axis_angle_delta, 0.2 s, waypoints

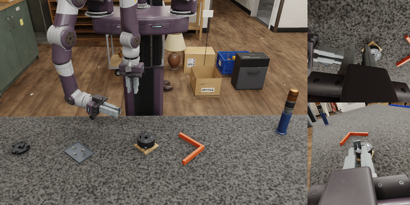R 362 -109 135, 42 90 -12, 91 -42 4, 13. L 298 -40 208, 0 0 -100, 26 97 0, 20. Base. Camera 1277 28 748, -85 2 -53, 2 100 0

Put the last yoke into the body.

right position: -2.1 1.6 0.5; rotation: 0.64 -0.01 0.76 7.8; gripper: 0.0
left position: -0.5 -1.2 -0.6; rotation: 0.12 0.11 -0.99 0.5
base: 0.0 0.0 0.0
